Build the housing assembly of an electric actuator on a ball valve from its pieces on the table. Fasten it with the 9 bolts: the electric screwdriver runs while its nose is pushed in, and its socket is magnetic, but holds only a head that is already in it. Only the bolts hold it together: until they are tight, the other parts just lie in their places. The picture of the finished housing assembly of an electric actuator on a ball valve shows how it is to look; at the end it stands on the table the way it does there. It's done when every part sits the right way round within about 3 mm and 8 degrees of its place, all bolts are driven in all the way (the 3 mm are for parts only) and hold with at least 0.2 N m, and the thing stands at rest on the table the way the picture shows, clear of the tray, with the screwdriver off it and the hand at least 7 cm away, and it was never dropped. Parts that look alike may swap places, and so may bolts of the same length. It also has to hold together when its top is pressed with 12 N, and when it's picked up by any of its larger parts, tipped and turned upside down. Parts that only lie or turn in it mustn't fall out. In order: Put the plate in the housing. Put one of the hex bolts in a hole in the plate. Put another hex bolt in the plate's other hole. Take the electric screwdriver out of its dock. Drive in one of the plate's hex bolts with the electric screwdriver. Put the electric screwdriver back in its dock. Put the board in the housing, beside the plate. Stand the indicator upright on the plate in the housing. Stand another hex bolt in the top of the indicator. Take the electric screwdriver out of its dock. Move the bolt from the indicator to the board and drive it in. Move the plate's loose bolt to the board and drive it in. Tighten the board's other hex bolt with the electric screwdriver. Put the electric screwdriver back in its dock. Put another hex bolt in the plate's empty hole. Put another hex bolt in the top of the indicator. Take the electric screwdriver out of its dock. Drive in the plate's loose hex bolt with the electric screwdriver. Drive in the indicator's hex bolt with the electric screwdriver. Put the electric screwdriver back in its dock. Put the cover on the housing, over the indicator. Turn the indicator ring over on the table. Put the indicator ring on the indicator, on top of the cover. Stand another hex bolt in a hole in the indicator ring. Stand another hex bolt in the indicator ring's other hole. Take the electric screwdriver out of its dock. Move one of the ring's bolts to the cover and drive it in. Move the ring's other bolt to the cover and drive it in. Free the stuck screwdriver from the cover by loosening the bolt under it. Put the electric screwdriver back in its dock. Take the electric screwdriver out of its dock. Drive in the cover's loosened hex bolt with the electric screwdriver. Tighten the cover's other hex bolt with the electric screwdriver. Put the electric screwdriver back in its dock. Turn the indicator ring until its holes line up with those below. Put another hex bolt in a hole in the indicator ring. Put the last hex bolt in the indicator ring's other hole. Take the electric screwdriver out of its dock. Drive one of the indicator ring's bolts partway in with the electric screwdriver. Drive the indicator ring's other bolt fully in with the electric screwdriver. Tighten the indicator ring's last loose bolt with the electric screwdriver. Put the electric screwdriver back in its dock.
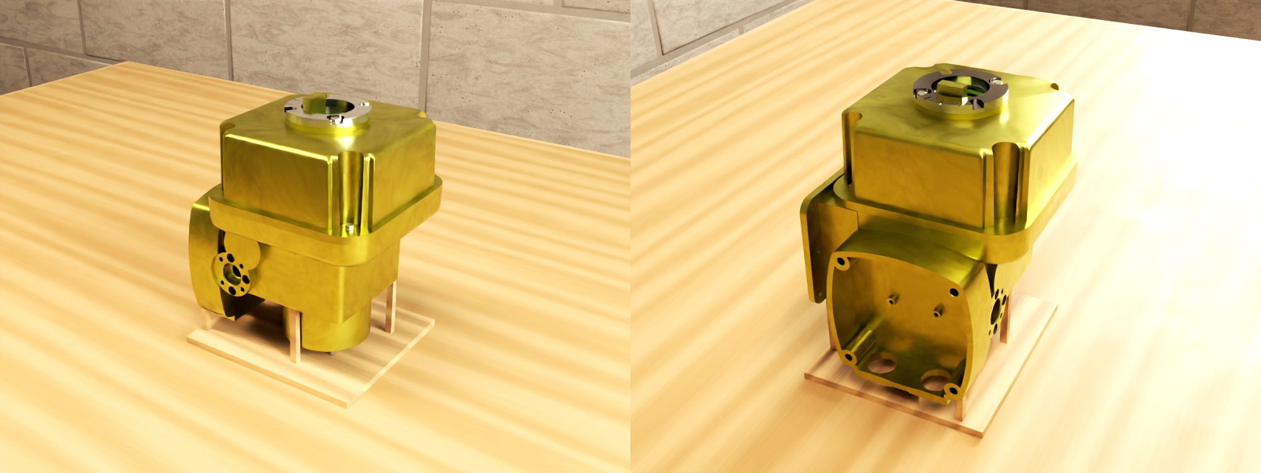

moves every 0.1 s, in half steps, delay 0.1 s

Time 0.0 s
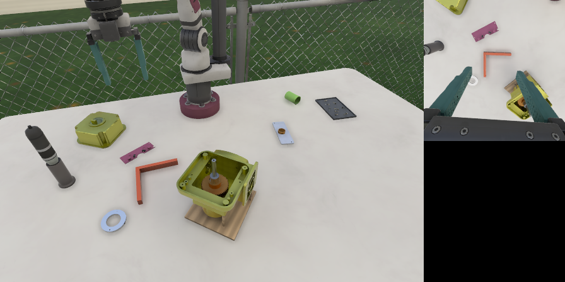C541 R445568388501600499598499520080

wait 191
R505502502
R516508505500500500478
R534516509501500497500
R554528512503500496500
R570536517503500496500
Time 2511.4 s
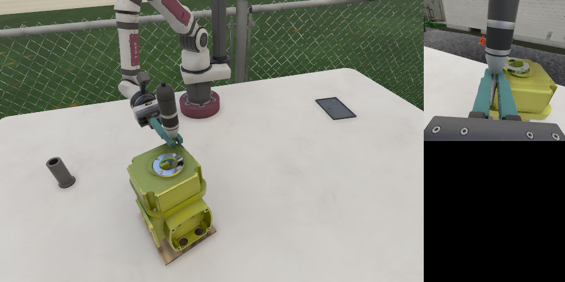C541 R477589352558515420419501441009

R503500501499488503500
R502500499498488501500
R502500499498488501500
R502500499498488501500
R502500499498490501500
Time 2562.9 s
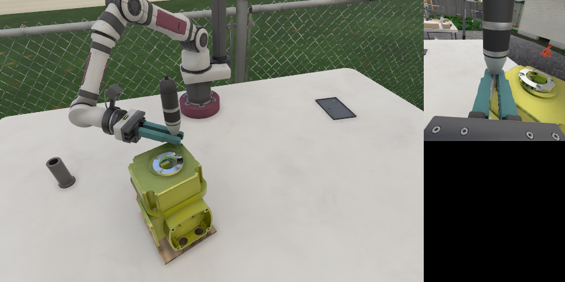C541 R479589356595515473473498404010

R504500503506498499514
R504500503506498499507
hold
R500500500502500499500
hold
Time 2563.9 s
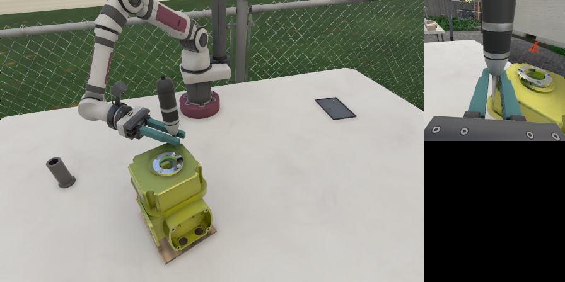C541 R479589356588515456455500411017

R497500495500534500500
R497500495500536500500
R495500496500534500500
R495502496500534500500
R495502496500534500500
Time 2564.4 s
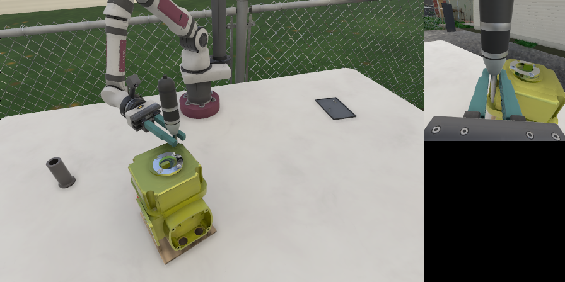C541 R478590354570514430429500429017

R496500497500534500500
R497500499500534500500
R496500497502534499500
R494500497502534499500
R495500498500534500500
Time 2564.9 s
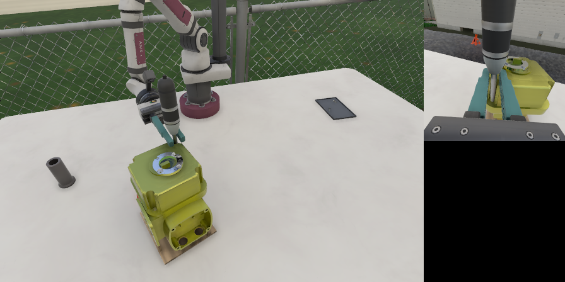C541 R477590354545515412411501455017

R495500498500534500500
R497500499501526502500
hold
R500502500
hold
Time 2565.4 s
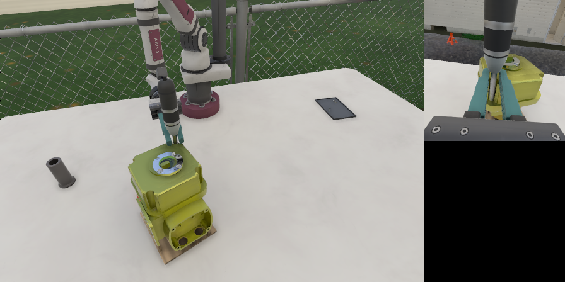C541 R476590354528515405404500472017

R500502500500500500500
hold
hold
hold
hold
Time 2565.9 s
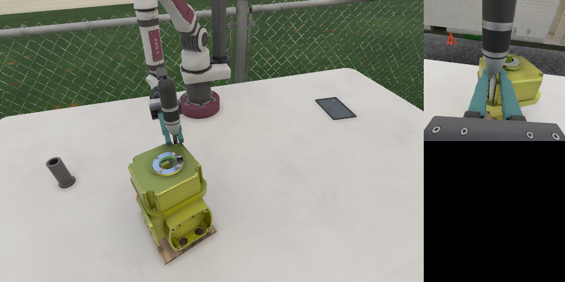C541 R476590354528515405404500472017

hold
hold
R501500502
R503500501502500499483
hold
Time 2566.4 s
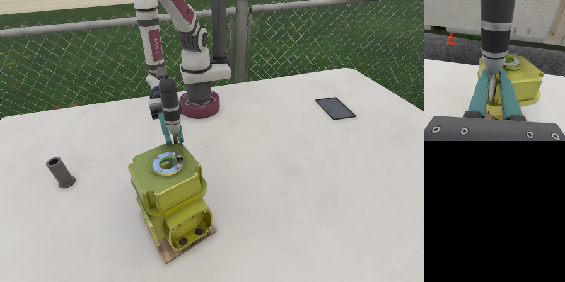C541 R476590354528515405404500472017

hold
hold
hold
hold
hold
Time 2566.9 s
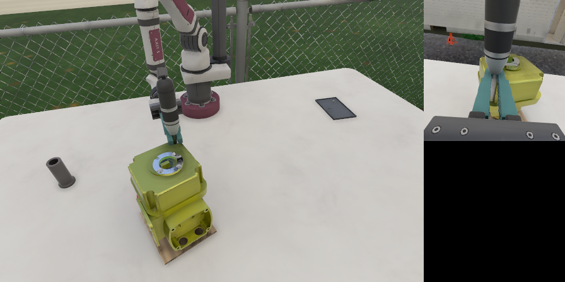C541 R476590354528515405404500472009

hold
hold
hold
hold
hold
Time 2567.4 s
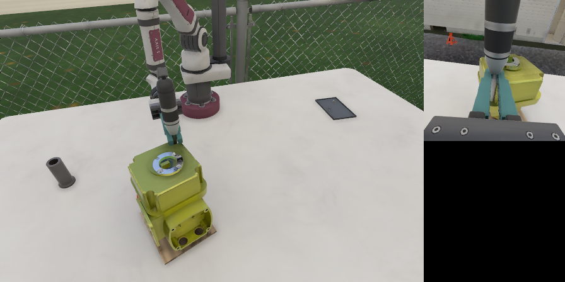C541 R476590354528515405404500472009

R501500502500498500500
R501500502500490500500
R503500501502484499500
R503500501502482499500
R503498501500482500500
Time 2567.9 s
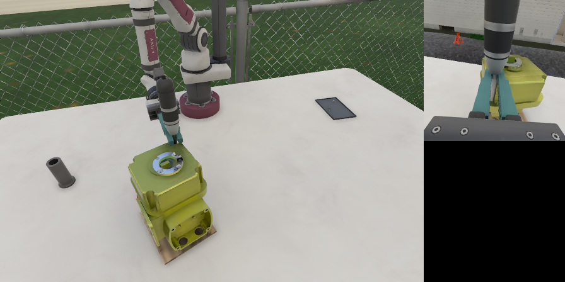C541 R477590354537515408407500463009

R504498503500480500500
R502498504499480498500
R502498504499480498500
R503498501500482500500
R503498501502482499500
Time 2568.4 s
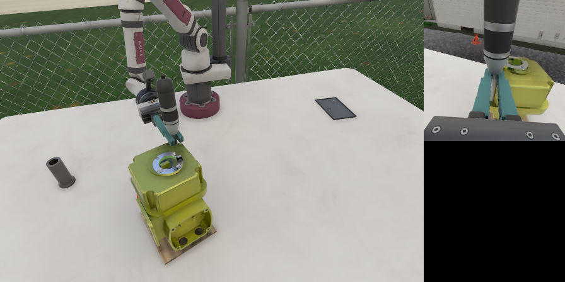C541 R477590354553515417416499446009

R501498502501482497500
R502498504499480498500
R502500504500480500500
R503500501502480499500
R503500501502482499500
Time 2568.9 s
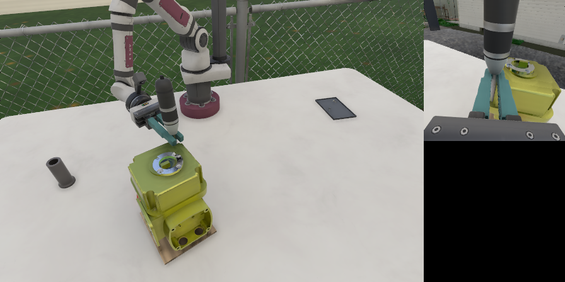C541 R478590354568515428427500432010

R503500501501482497500
R502500504499482498500
R502500504500482500500
R504500503502480499500
R503500501502480499500
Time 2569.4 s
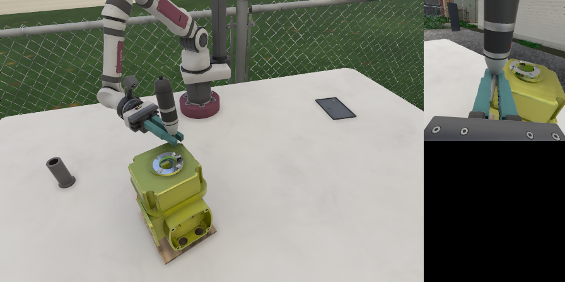C541 R478590355579515441440499420010

R502500504502482499500
R502498504502482499500
R502498504502480499500
R504498503502480499500
R504498503502482499500
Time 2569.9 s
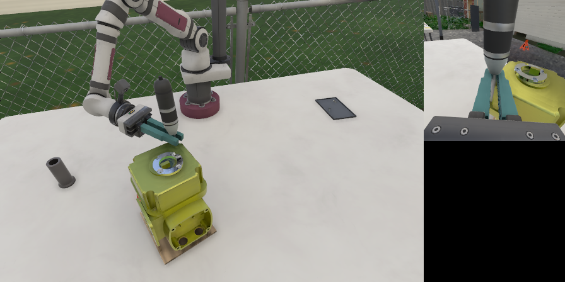C541 R479590355589515456456499410010

R502498504502482499500
R502498504501480497500
R502498504501480497500
R503498501504482498500
R503498501
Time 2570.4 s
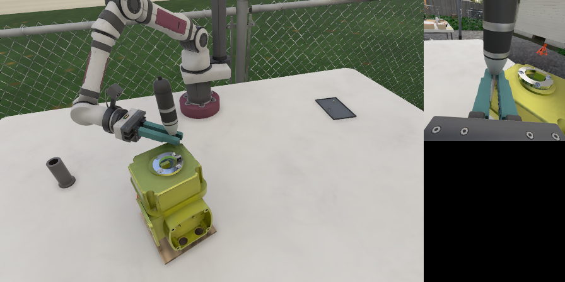C541 R479590356595515472472499404010

hold
hold
hold
hold
hold
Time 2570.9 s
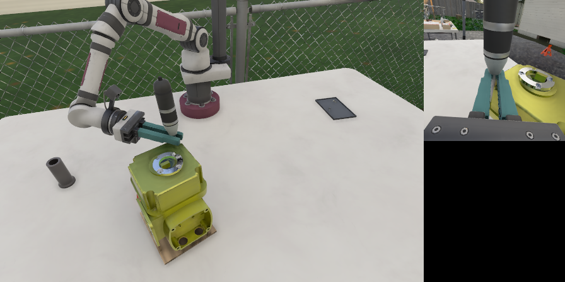C541 R479590356595515473473499404010

hold
hold
hold
hold
hold
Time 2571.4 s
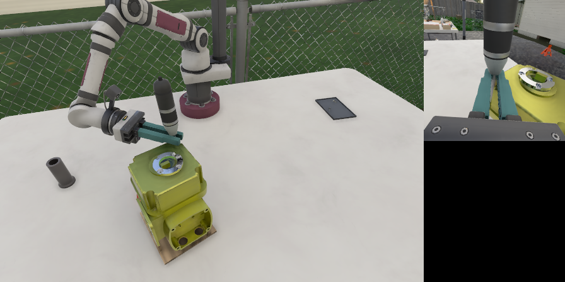C541 R479590356595515473473499404010

hold
hold
R501498502502500499500
hold
hold
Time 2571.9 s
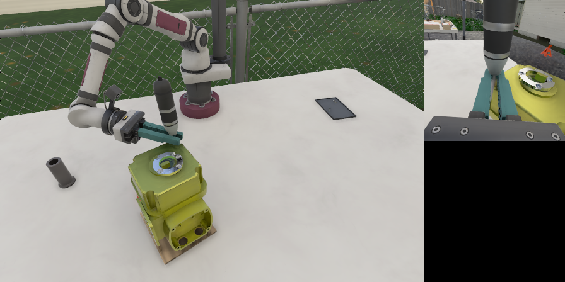C541 R479590356595515473473499404010

hold
hold
hold
hold
hold
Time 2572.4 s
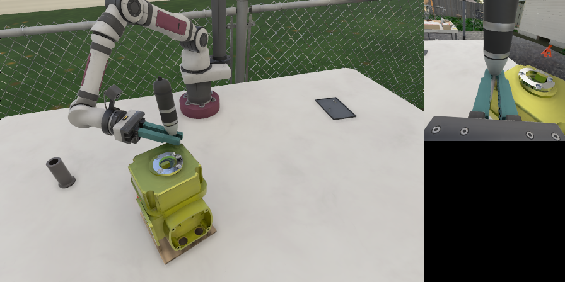C541 R479590356595515473473499404010

hold
hold
hold
hold
hold
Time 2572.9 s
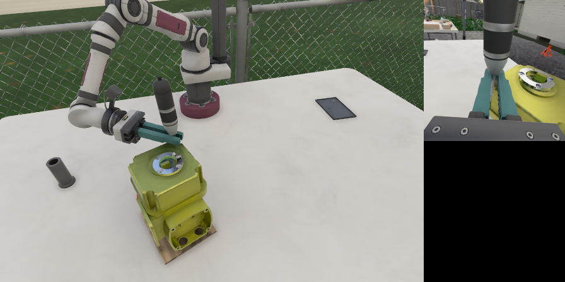C541 R479590356595515473473499404010

hold
hold
hold
hold
hold
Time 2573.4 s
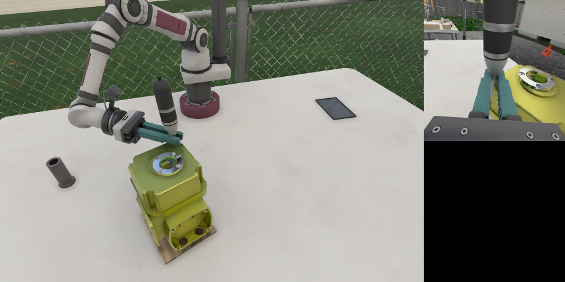C541 R479590356595515473473499404010

hold
hold
hold
hold
hold
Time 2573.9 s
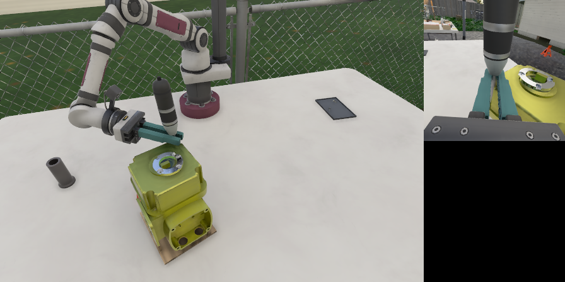C541 R479590356595515473473499404010

hold
hold
hold
hold
hold
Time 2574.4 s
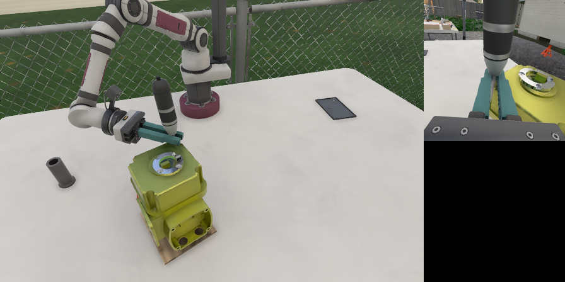C541 R479590356595515473473499404010

hold
hold
hold
hold
hold
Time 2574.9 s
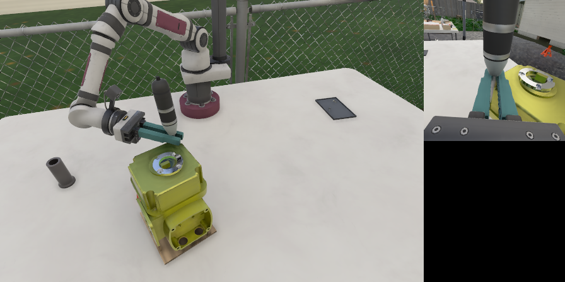C541 R479590356595515473473499404010

hold
hold
hold
hold
R500498500502500499516
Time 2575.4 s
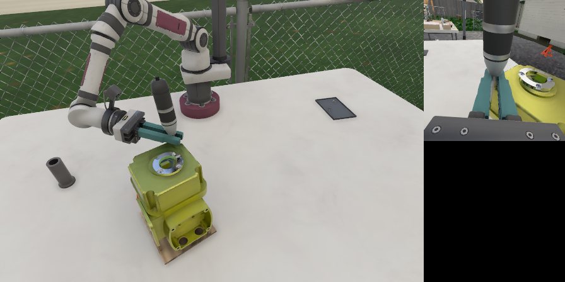C541 R479589356595515473473499404010

hold
hold
hold
R500500500
hold
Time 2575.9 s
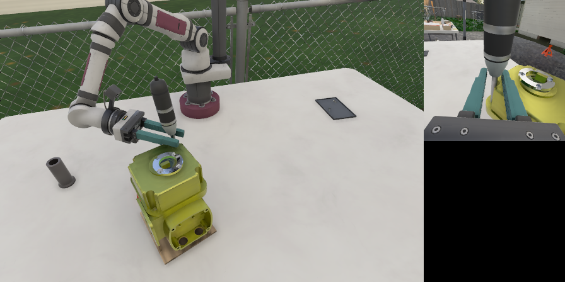C541 R479589356595515474473500404026

hold
hold
hold
hold
hold
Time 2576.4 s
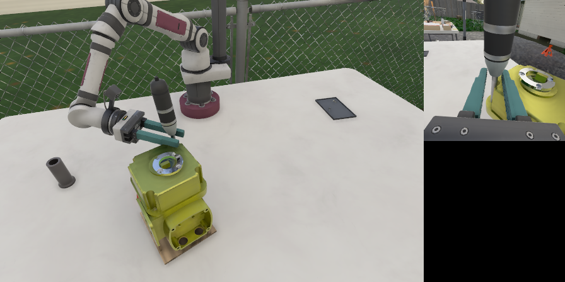C541 R479589356595515474473500404026

hold
hold
hold
hold
hold
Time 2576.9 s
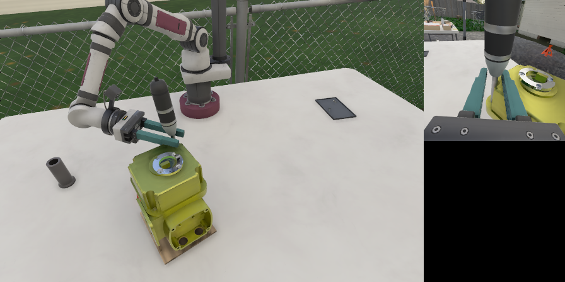C541 R479589356595515474473500404026

hold
hold
hold
hold
R496500502
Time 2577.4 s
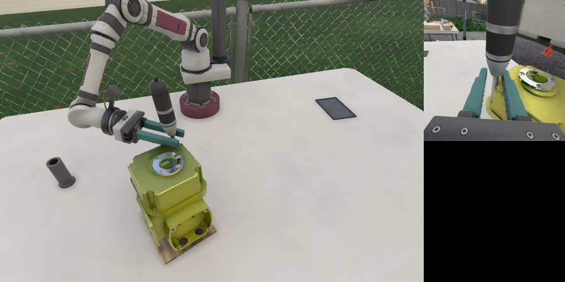C541 R479589356595515474473500404026

R494500501
R489500501
R484500504
R481500506
R478500505
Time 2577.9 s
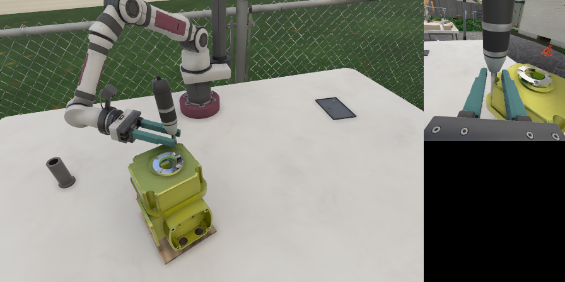C541 R476589357595515474473500404026

R478500505
R479500507
R479500507
R479500507
R479500507
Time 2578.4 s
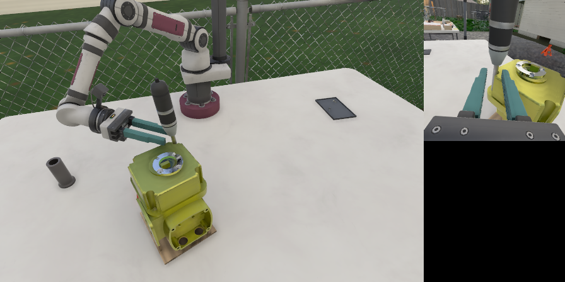C541 R470589359595515474473500404026

R480500509
R481500510
R485498519501498502536
R495494537498496505500
R507492555495492512500
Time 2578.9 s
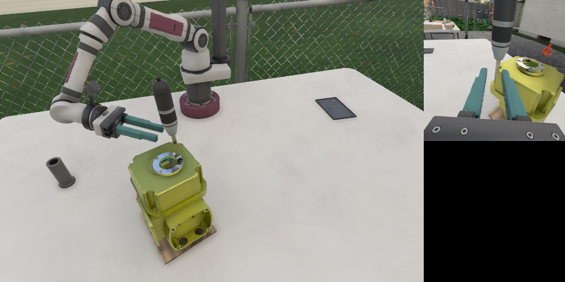C541 R466589364595516474474499403033

R518486567492486523500
R525482571487476534500
R524482562482468546500
R522482545478462553500
R516484525476460556500
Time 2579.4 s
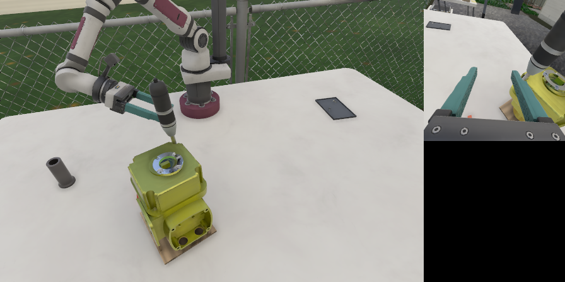C541 R471585379589545489497481402062

R513486511473460555500
R510486501470458555500
R508486498468458554500
R505486493465458553500
R503486489464460551500
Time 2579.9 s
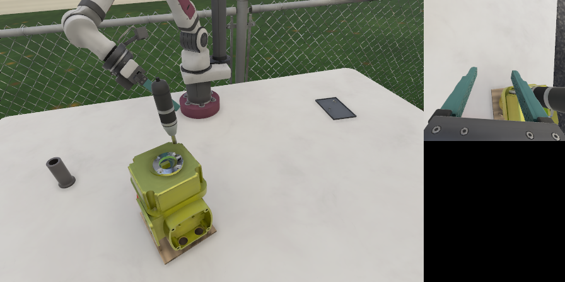C541 R474581380559581498545465418062

R501486486463460550500
R503484485462460548500
R502484483462458548500
R501482481461458546500
R501480481460458544500
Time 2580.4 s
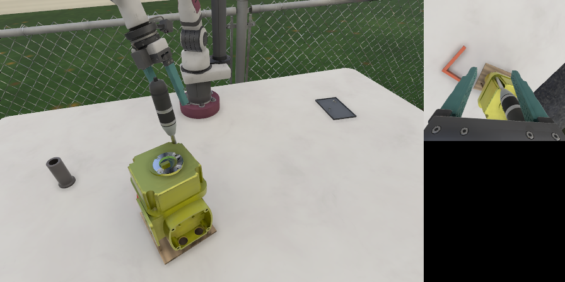C541 R475577376522596481584472454062

R502482478459460542500
R503484476463464536500
R502488474470472528500
R498494471478480519500
R496498472486488512500
